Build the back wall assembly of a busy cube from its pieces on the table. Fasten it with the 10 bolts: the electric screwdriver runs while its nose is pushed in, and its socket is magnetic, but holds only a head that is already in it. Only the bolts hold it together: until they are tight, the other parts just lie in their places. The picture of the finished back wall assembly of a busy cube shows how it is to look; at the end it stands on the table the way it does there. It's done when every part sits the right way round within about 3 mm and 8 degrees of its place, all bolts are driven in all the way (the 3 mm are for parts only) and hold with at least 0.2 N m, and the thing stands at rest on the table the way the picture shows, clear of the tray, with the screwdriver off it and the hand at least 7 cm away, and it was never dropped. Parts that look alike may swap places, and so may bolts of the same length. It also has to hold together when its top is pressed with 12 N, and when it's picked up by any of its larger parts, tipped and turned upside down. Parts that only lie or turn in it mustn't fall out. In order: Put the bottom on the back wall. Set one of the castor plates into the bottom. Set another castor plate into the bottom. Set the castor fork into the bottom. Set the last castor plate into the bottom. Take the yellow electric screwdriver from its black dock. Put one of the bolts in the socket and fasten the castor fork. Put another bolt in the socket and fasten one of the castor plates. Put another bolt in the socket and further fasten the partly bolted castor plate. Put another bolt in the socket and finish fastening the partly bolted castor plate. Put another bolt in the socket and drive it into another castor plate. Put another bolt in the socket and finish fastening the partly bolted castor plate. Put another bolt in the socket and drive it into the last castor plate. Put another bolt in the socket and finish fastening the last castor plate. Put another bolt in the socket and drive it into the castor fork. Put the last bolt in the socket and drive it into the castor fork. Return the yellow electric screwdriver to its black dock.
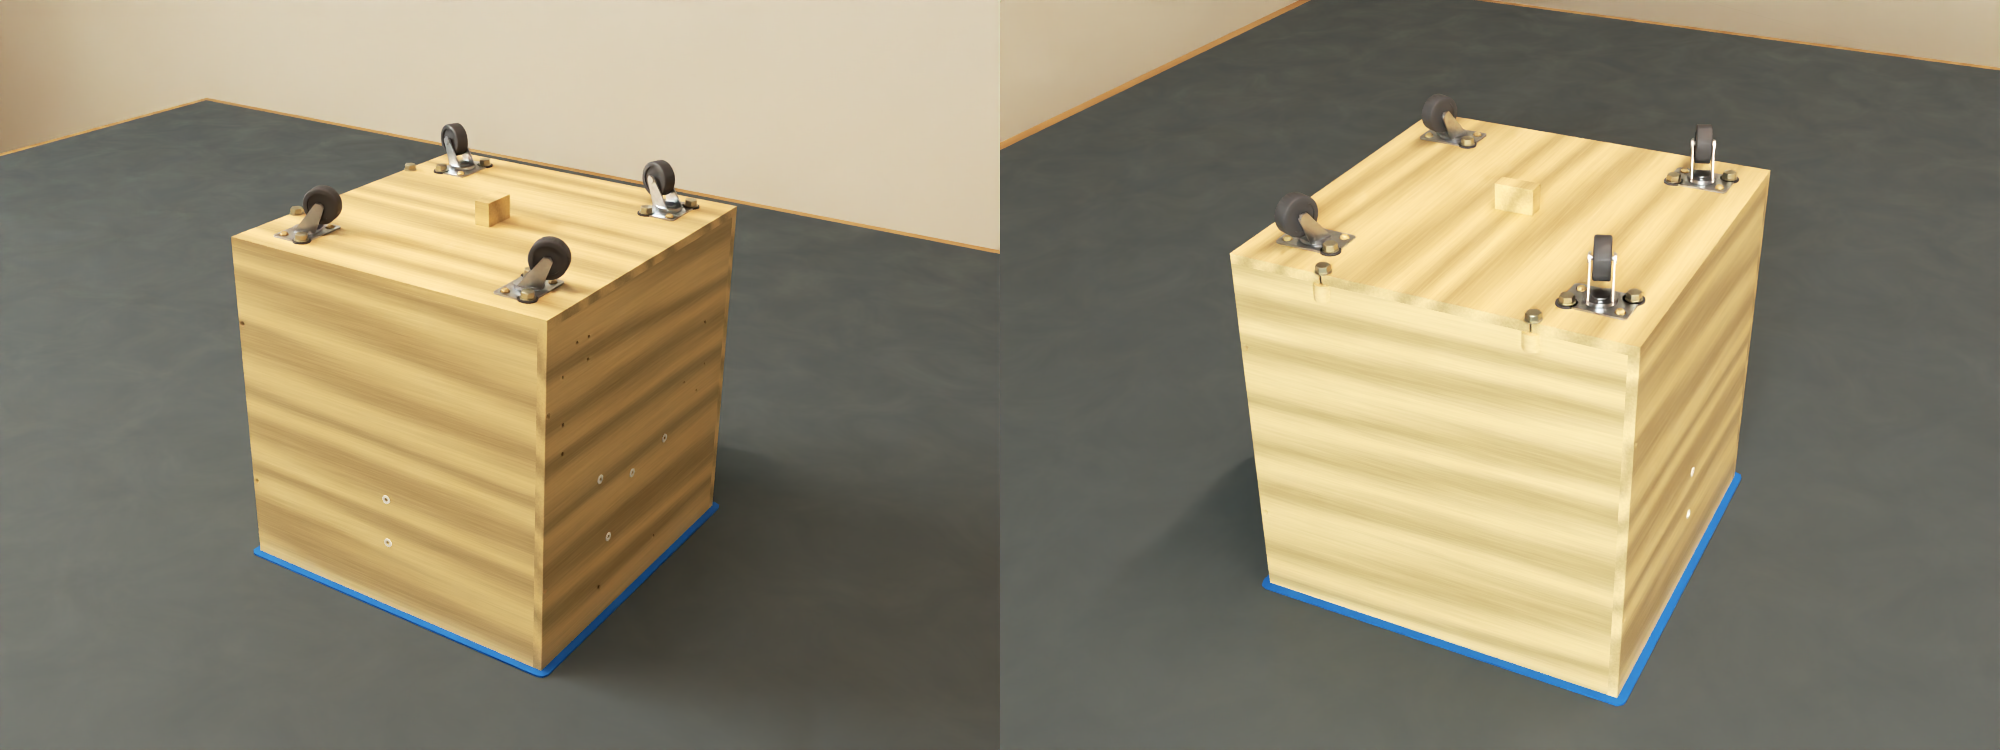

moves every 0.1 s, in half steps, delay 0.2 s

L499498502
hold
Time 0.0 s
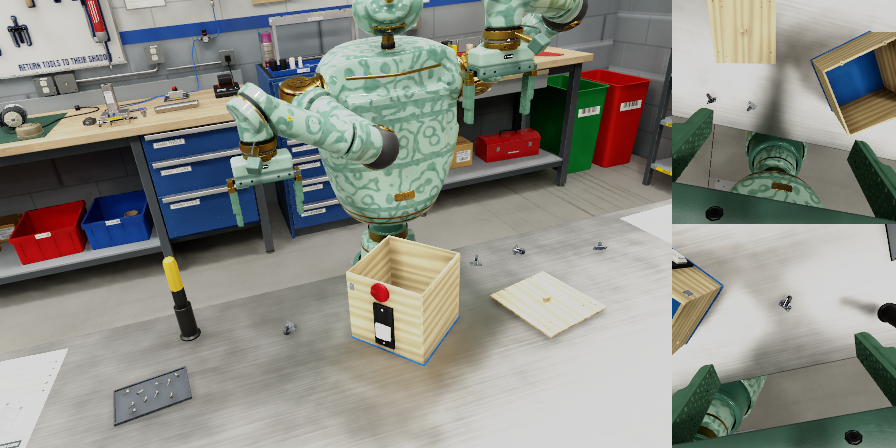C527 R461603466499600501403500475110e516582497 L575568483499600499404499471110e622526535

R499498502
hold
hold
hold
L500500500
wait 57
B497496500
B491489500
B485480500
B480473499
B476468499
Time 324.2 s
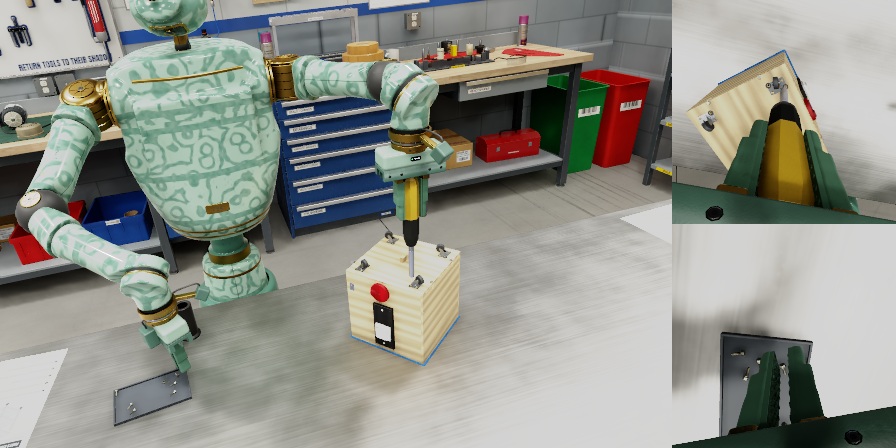C527 R409666435507600500567495426009e346591469 L528598445499600500404499472028e524552517

hold
hold
hold
hold
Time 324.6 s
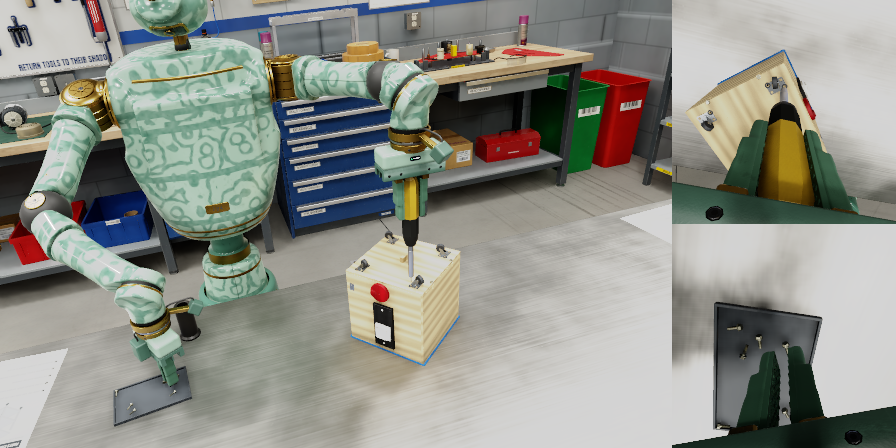C527 R402671431499600499569500428009e347592469 L528598445499600500404498472028e524552517

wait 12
L499500502
L499502502
L499504502
L497506501
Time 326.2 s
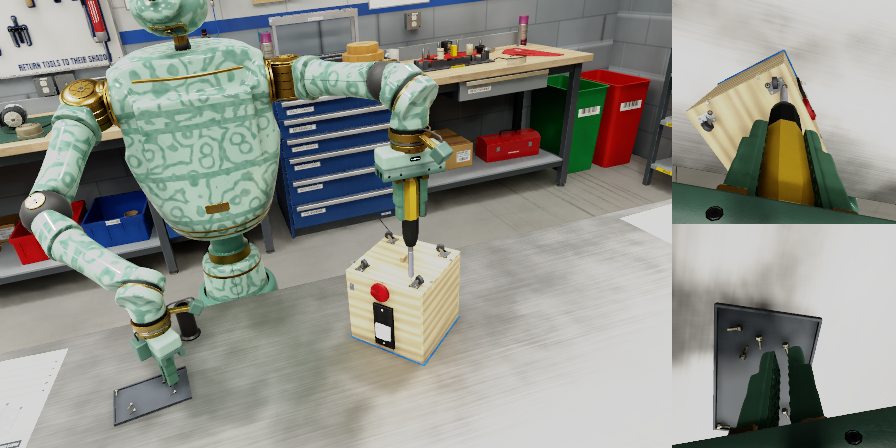C527 R402671431499600499569500428009e347592469 L528598445499600500404499472028e524552517

L498506499
L500506500
L499506502
L499506502
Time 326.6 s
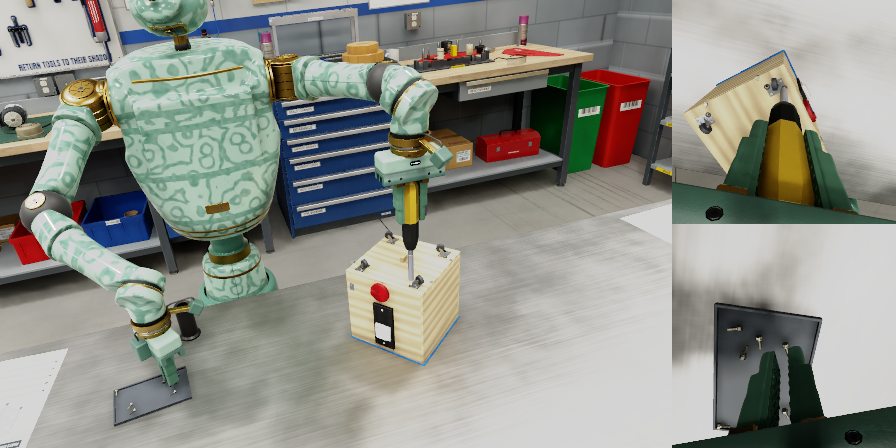C527 R402671431499600499569500428009e347592469 L528600445499600500404498472028e524553517

L499506502
L498506499
L498504499
L499496502
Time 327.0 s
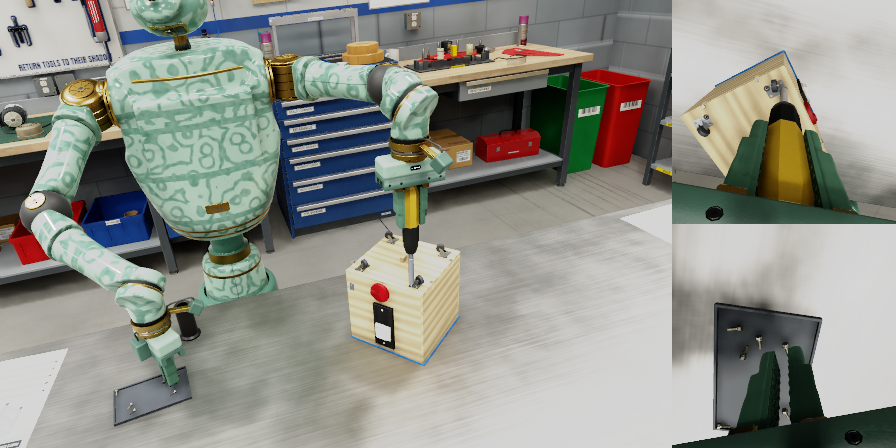C527 R402671431499600499569500428009e347592469 L528602445499600500404498472028e524554517

hold
L499496502
hold
hold
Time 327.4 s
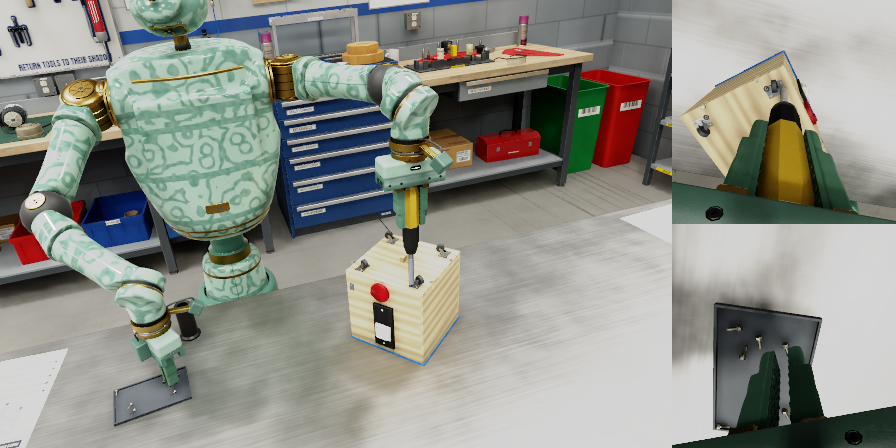C527 R402671431499600499569500428009e347592469 L528602445498600500404498472028e524554517

hold
L500498500
L500504500
L499510502
L501516503
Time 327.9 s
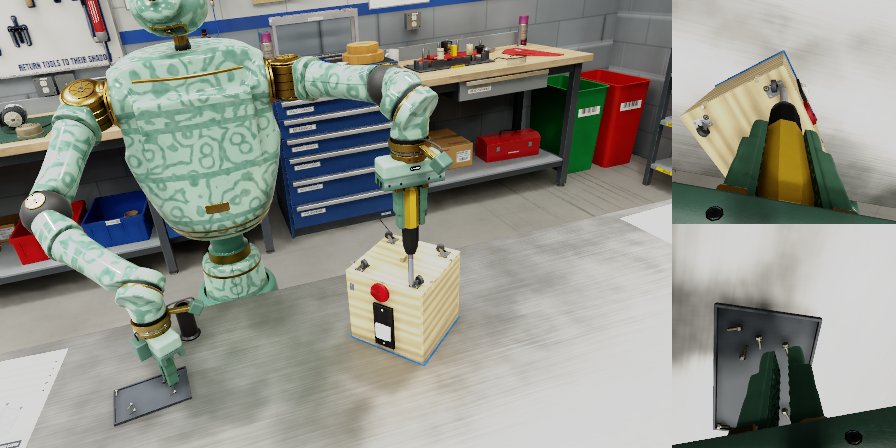C527 R402671431499600499569500428009e347592469 L528602444498600500404498472028e524554517

hold
L501508503
L499508502
L497508501
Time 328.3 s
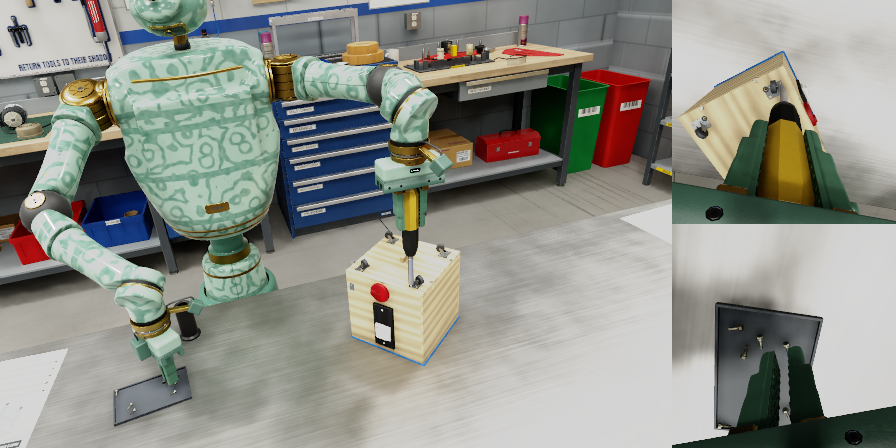C527 R402671431499600499569500428009e347592469 L528603445498600499404498472028e524555517

L498508499
L501508498
L503508499
L502508501
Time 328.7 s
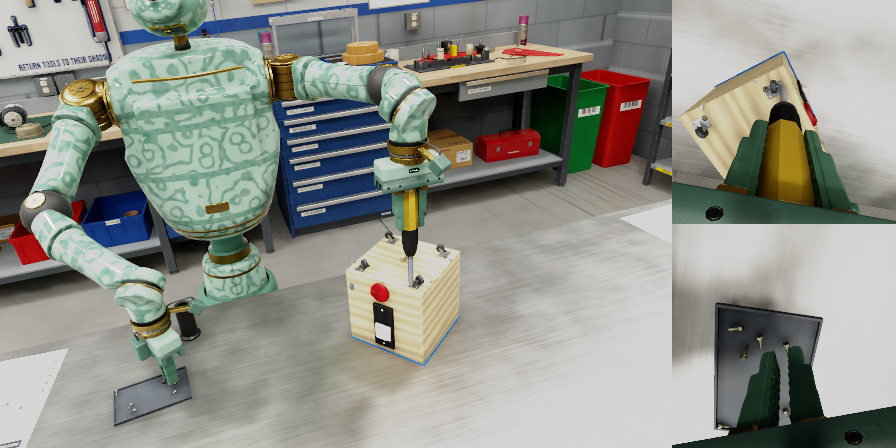C527 R402671431499600499569500428009e347592469 L527603445499600499404499472028e524555517

L503508503
L501510503
hold
L500508500
